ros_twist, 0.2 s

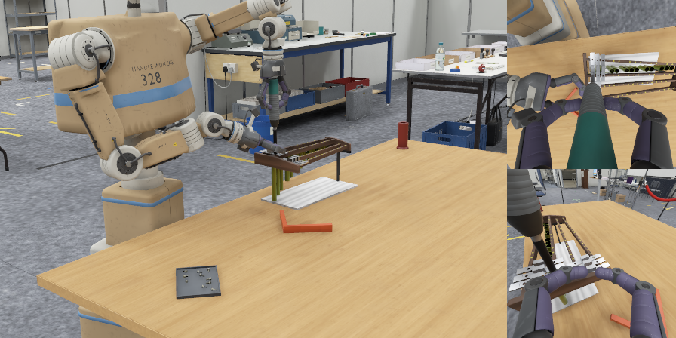R 397 142 181, 63 65 -41, 72 -70 0, 9, tips 0 -13 130, 0 13 130. L 354 185 288, 0 0 -100, 35 94 0, 24, tips 0 22 129, 0 -18 129. Base. Camera 1088 -1554 640, -40 87 -27, 91 41 -3

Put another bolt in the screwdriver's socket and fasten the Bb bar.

right_twist: {linear: {x: 0.004, y: 0.001, z: -0.002}, angular: {x: 0.00, y: 0.00, z: 0.00}}
right_gripper: {position: 0.009}
right_thumb: {thumb_x: 0.000, thumb_y: 0.000, thumb_z: 0.000}
right_index: {index_x: 0.000, index_y: 0.000, index_z: 0.000}
left_twist: {linear: {x: 0.004, y: 0.005, z: 0.037}, angular: {x: 0.01, y: 0.01, z: 0.00}}
left_gripper: {position: 0.009}
left_thumb: {thumb_x: 0.000, thumb_y: 0.000, thumb_z: 0.000}
left_index: {index_x: 0.000, index_y: 0.000, index_z: 0.000}
cmd_vel: {linear: {x: 0.000, y: 0.000}, angular: {z: 0.00}}
